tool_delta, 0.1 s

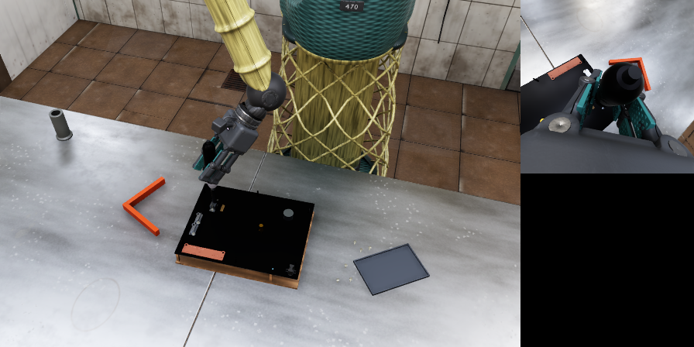R -122 832 797, -58 76 -29, -42 3 91, 29. Base. Camera 1762, 0 73 69, 100 0 0

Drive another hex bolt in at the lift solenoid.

R500501500500500500471 B500500500
